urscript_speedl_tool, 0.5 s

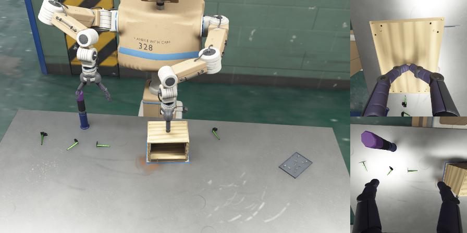R -345 1142 1406, 1 100 0, 100 -1 -6, 126, tips 0 -74 146, 0 74 147. L 3 1256 1326, 1 100 5, 4 5 -100, 0, tips 0 8 145, 0 -5 145. Base. Camera 1416, 2 66 75, 100 -3 0

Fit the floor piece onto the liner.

speedl(in_tool([-0.001, 0.000, 0.000, 0.00, 0.00, 0.00]), a=5) # right
rq_move(0) # right
set_thumb([0.000, 0.000, 0.000]) # right
set_index([0.000, 0.000, 0.000]) # right
speedl(in_tool([-0.001, 0.001, 0.000, -0.02, -0.01, 0.00]), a=5) # left
rq_move(255) # left
set_thumb([0.000, 0.000, 0.000]) # left
set_index([0.000, 0.000, 0.000]) # left
set_base([0.000, 0.000, 0.000])
